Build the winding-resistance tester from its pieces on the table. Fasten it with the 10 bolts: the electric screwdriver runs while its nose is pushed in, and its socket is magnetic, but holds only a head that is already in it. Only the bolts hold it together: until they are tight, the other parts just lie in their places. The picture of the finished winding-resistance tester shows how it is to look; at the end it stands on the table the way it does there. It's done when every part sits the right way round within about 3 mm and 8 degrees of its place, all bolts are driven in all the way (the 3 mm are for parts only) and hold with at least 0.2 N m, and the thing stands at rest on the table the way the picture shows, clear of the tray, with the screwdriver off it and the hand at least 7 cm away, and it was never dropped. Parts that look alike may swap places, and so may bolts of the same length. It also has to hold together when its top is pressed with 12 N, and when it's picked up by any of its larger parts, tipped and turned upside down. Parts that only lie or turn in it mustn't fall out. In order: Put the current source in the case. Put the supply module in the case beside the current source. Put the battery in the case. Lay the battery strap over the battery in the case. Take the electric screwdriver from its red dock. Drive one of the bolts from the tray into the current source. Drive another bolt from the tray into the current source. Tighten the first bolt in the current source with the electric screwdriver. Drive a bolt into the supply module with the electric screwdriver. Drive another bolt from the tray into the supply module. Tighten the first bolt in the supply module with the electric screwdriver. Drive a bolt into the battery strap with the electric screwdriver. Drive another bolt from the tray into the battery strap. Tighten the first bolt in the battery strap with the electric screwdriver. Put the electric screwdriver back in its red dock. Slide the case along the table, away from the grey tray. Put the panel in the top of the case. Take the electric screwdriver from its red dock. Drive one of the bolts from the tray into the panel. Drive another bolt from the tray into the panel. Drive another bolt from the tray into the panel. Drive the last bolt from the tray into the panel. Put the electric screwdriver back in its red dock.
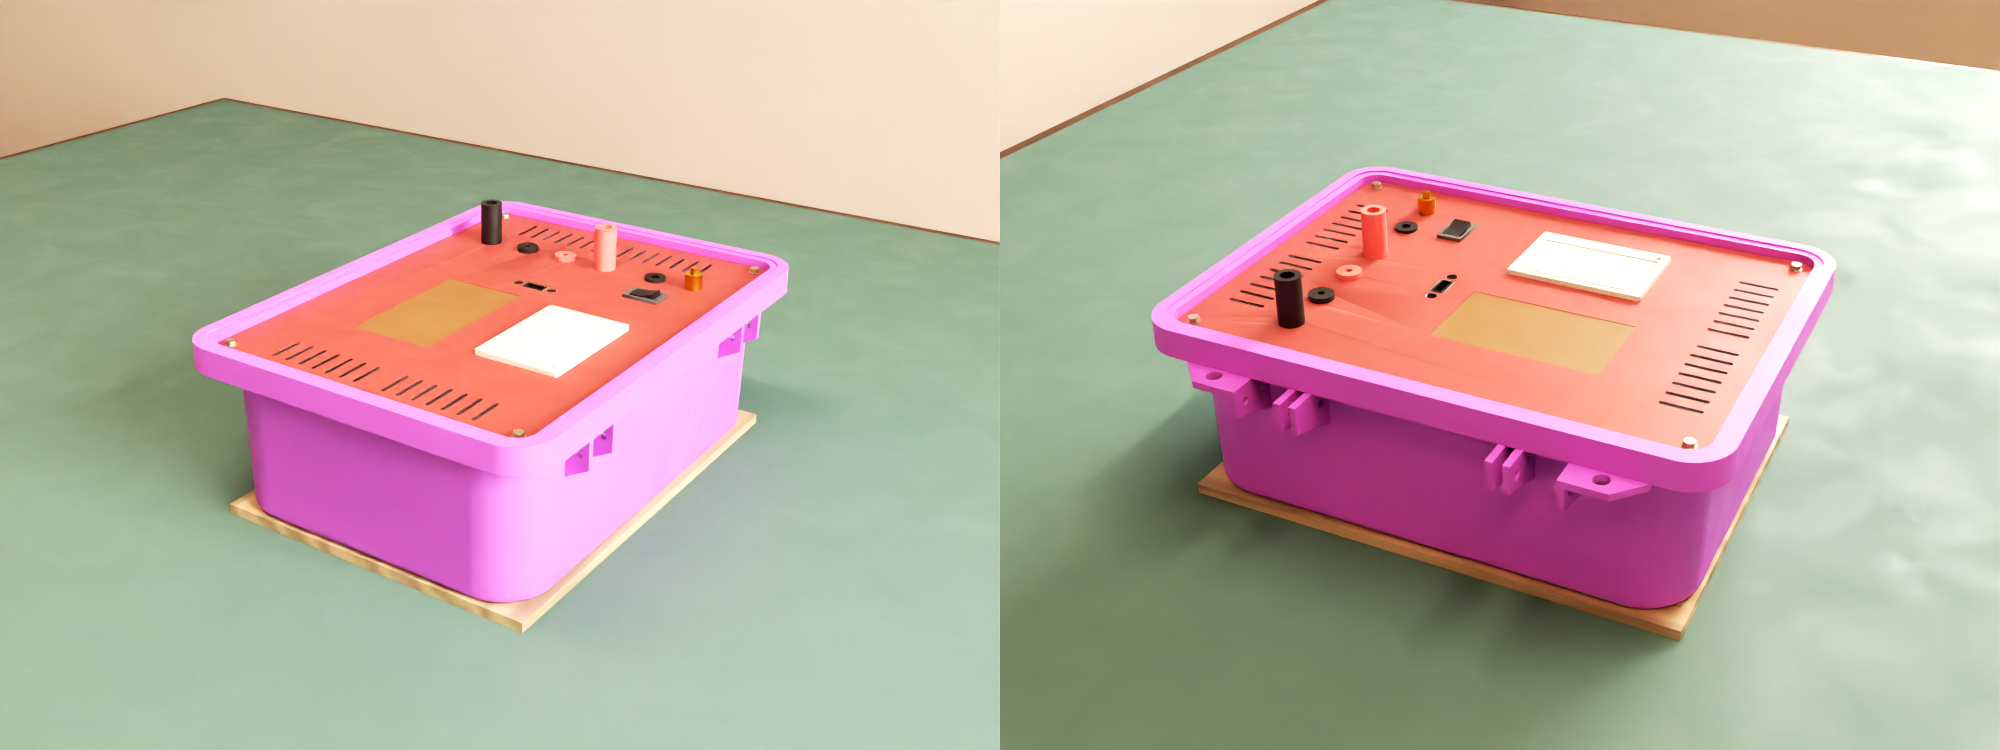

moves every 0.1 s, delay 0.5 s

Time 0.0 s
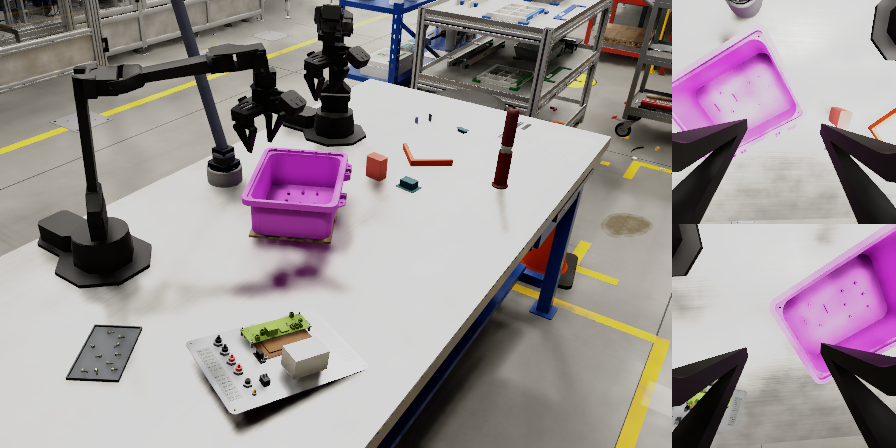C531 R467652575498600500554501584066 L500644637500600502555498583066

R500493500501500498500 L500491501497500500500
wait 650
L502492503497500500483
L507494505497501500500
L515498507496501499500
L526504510496501499500
L537512512496501498500
L545521514496501498500
L550527515496501498500
L551530515496501498500
L552533515496502498500
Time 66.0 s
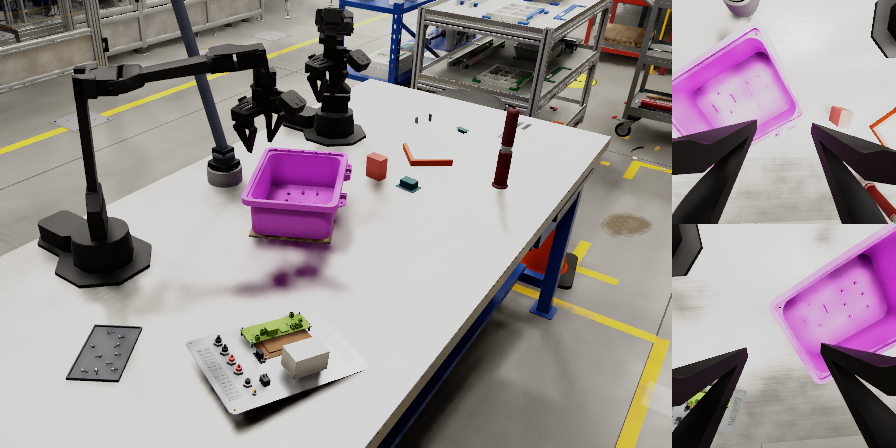C531 R467652575498600500554501584066 L501646638500600502557498582049

L551534515497502497500
L550536515
L550539516498502498500
L550542516
L550542516499502498500
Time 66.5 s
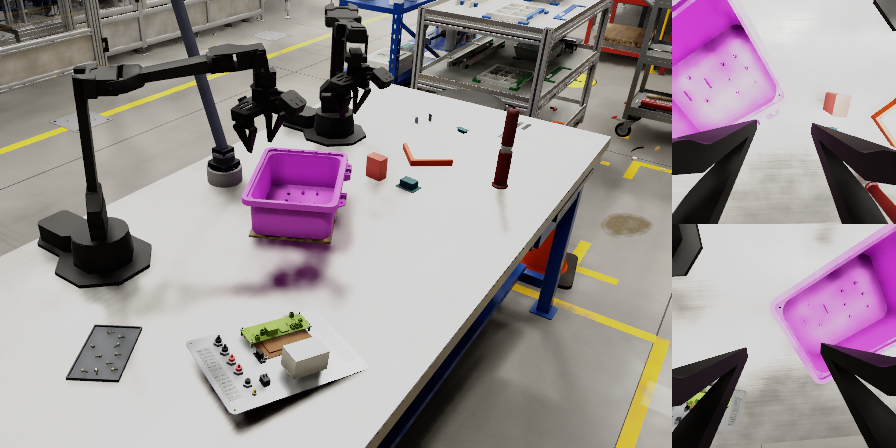C531 R467652575498600500554501584066 L519659641502600501559498581049

L550542515
L549542515499502498500
L548540515
L545537514499501499500
L540532512499501499500
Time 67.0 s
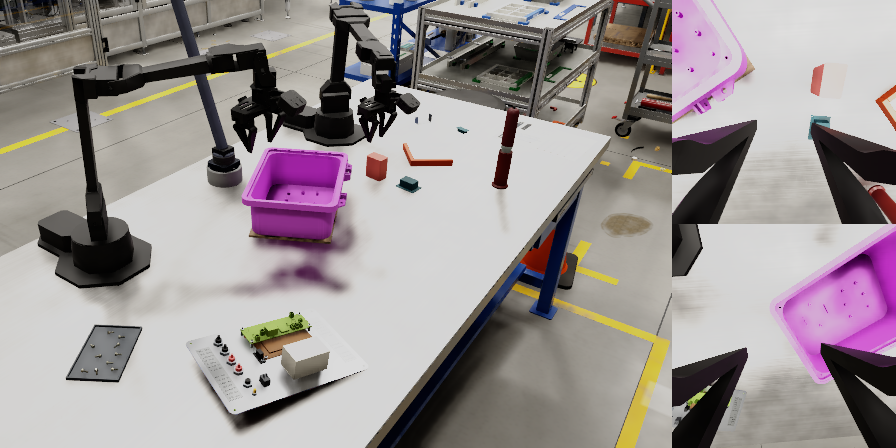C531 R467652575498600500554501584066 L538677646504600500562497579049

L530524510
L521515506
L513507503
L507502501
hold
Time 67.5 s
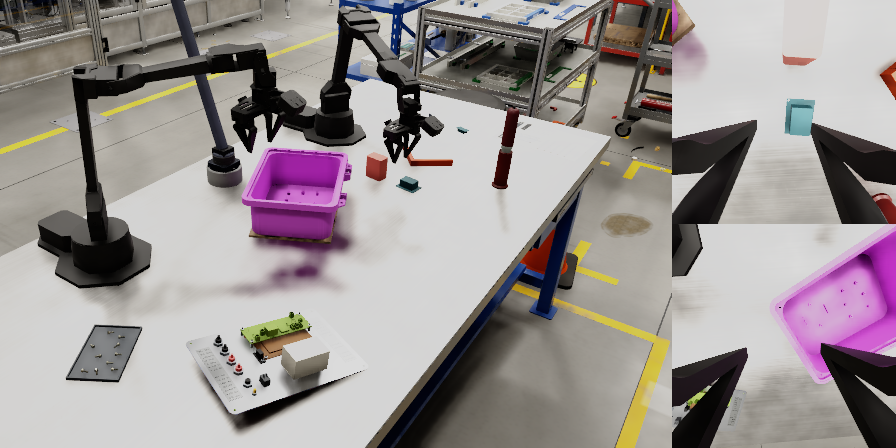C531 R467652575498600500554501584066 L556694651505600500563496577049

hold
hold
hold
hold
hold
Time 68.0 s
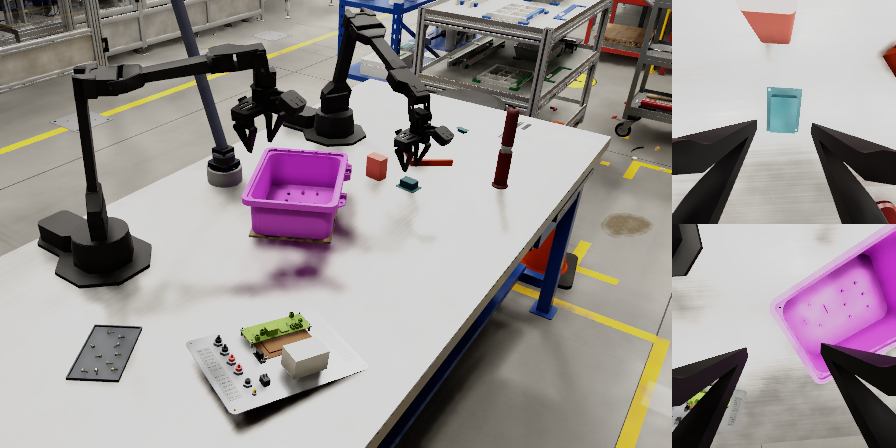C531 R467652575498600500554501584066 L563700653506600500564496577049

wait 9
L502498500
L501501499499499499500
L500505498
L498509497499500499500
L497513496
L497516497
L497517497498501499500
L498515497
L499511497
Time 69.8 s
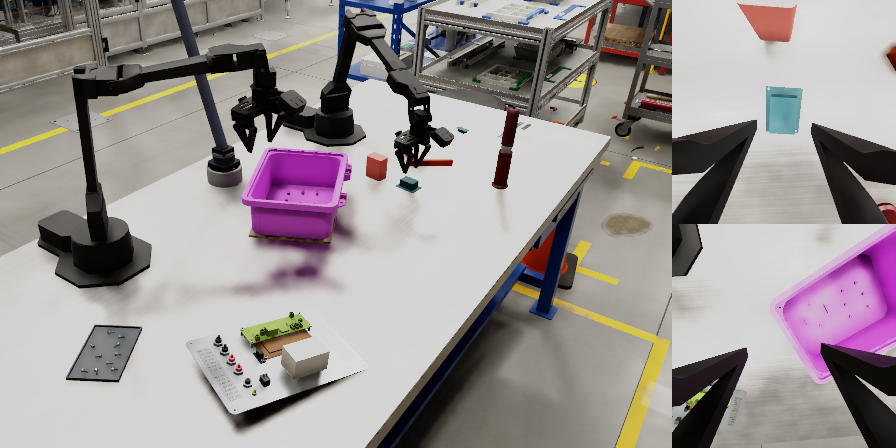C531 R467652575498600500554501584066 L563701653506600500563496577049

L499507497499500499500
L499503498
hold
hold
hold
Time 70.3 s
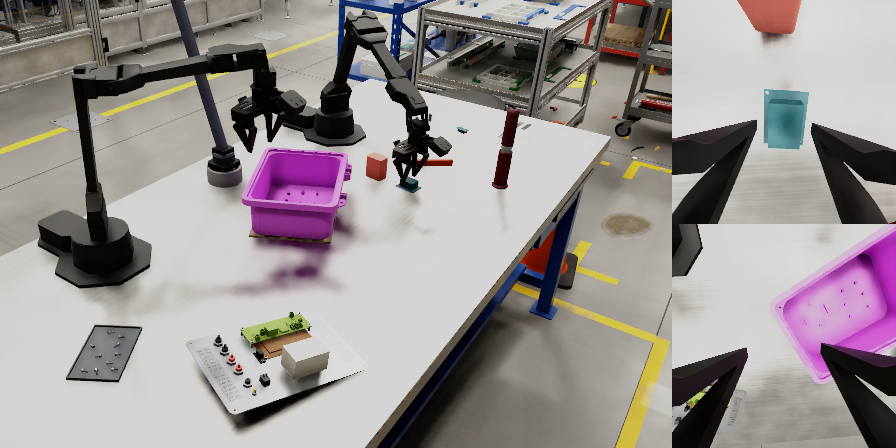C531 R467652575498600500554501584066 L562708653506600499564497577049

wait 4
L499497498499500499460
L499497498499500499460
L499497498499500499460
L499497498499500500460
hold
hold
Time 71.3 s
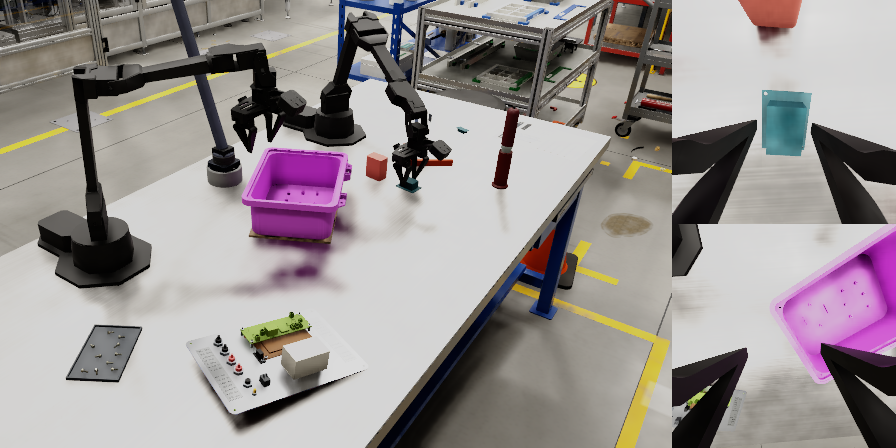C531 R467652575498600500554501584066 L562710652506600499564496577049

hold
hold
hold
hold
hold
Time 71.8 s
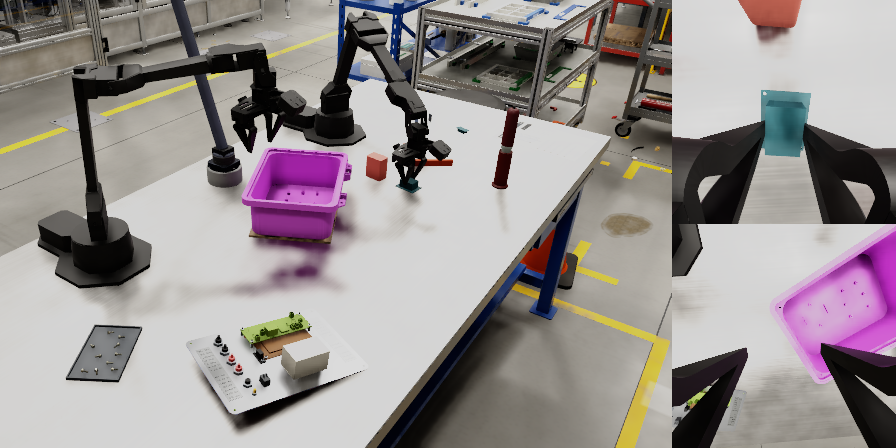C531 R467652575498600500554501584066 L562711653507600499564496577030

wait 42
R498492495 L500490495498500499500
R494490488500502498500 L502480492496500498500
R489487475500504498500 L502470491495501497500
R485484460499507497500 L500459491495502497500
R482480448499510497500 L496447490494503496500
R478478440499512497500 L490439492494505496500
R475477436498514498500 L481432494493507496500
R472477435498514498500 L474428495493510495500
R471478438498514498500 L466428494493513495500
R472479443498513498500 L460433491493515496500
R476482452499511498500 L454439488494518496500
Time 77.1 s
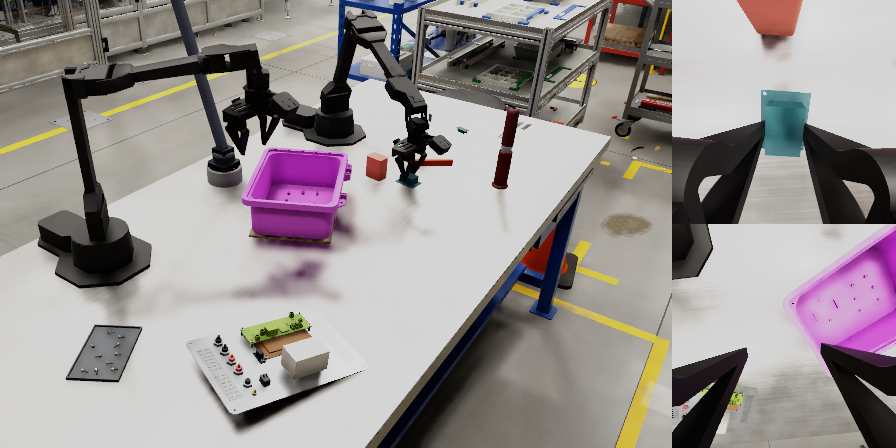C531 R464650567498600499559502581066 L562705653507600499564496577030

R481485464499508499500 L449443485494520497500
R486489477 L444447482494523497500
L441451479494524497500
R495492495 L439462475495525498500
L439475471497525498500
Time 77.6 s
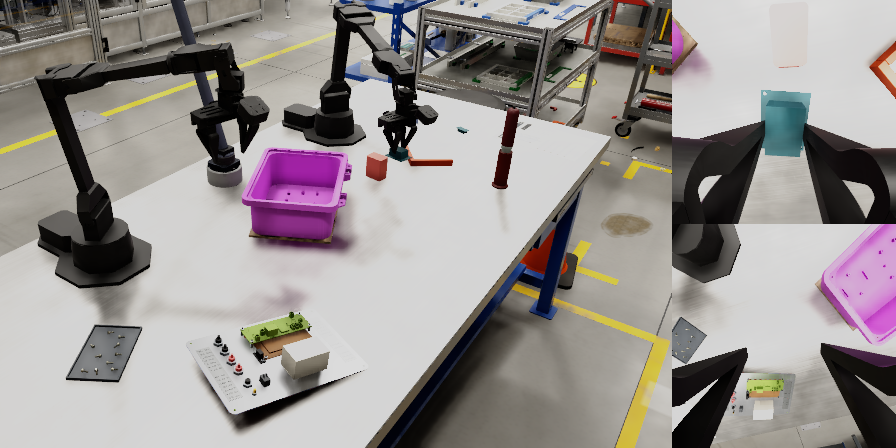C531 R453644543497600497572504569066 L551685653509599494573497568030

L440488467499525499500
L442500463500524499500
L444510462500523499500
L445517461500521499500
L449525462500519499500
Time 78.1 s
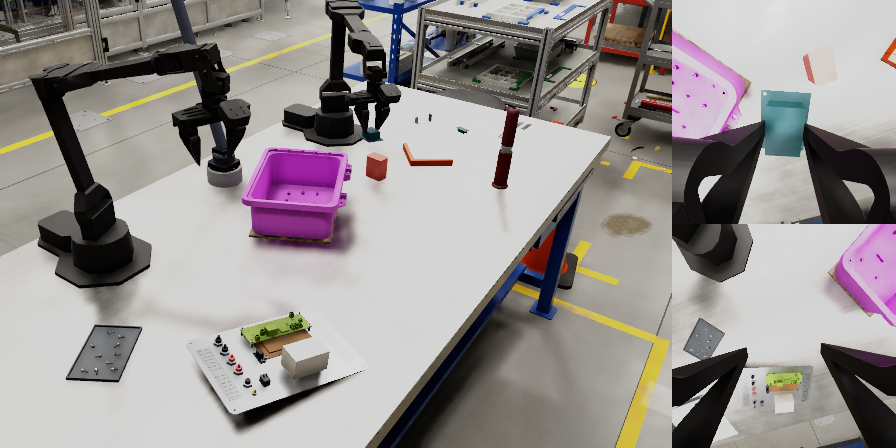C531 R448641534496600496577505563066 L530671648508599490590497544030

L453532464500517500500
L461536467500514500500
L470537471500511500500
L478532475500508500500
L484523480499506500500
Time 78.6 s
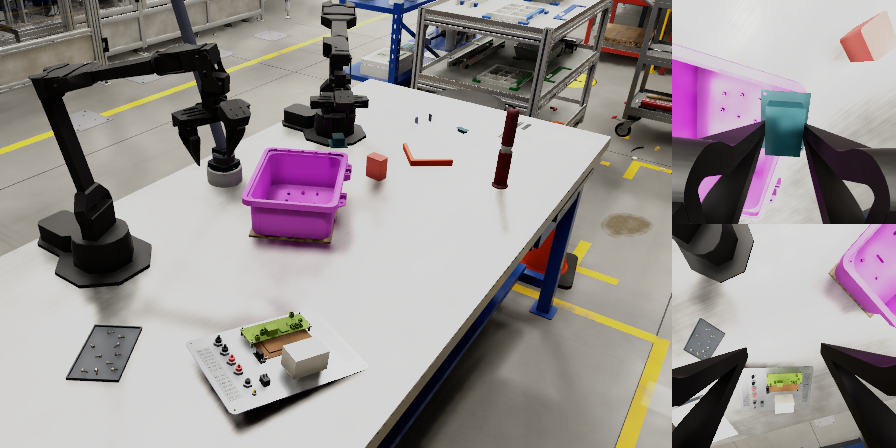C531 R448641534496600496577506564066 L507673636506599490599495514030

L489511485
L492501489
hold
hold
L497490493497501501500
